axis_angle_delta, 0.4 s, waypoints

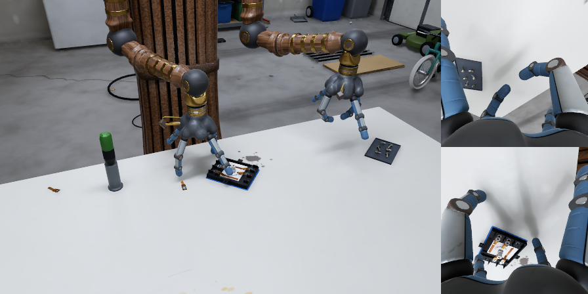R 419 -77 39, 0 0 -100, -48 88 0, 153, tips 0 -90 184, 141 0 162, 0 83 185, -141 0 162. L 488 431 129, 0 0 -100, 0 -100 0, 33, tips 0 26 163, 145 0 158, 0 -26 163, -145 0 159. Base. Camera 1364 -362 745, -77 30 -56, 36 93 1

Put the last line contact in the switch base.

right position: 1.4 -1.4 1.6; rotation: -0.01 0.01 -1.00 5.5; gripper: 10.2; thumb: 0.0 2.0 -0.4; index: -0.5 0.0 0.3; middle: 0.0 -2.1 -0.6; ring: 0.5 0.0 0.4
left position: 0.0 0.0 0.0; gripper: 3.3; thumb: 0.0 0.0 0.0; index: 0.0 0.0 0.0; middle: 0.0 0.1 0.0; ring: -0.2 0.0 -0.2
base: 0.0 0.0 0.0
